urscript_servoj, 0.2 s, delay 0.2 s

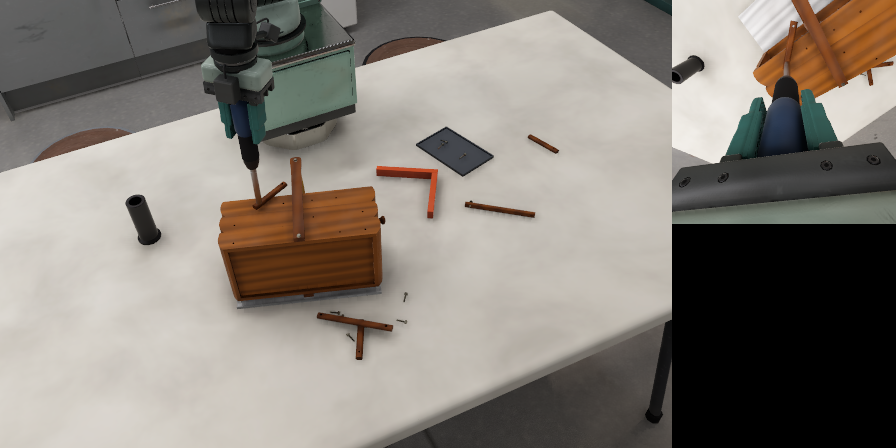R joints 0 20 -24 111 6 50 16, 400 -193 316, 0 -7 -100, 68 73 -5, 36. Camera 1240 -337 920, -67 22 -70, 39 92 -8
servoj([0.0086, 0.3494, -0.4218, 1.9311, 0.1018, 0.8660, 0.2727])
rq_move(156)

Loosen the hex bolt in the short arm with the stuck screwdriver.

servoj([-0.0063, 0.3670, -0.4237, 1.9408, 0.0828, 0.8529, 0.2928])
rq_move(255)
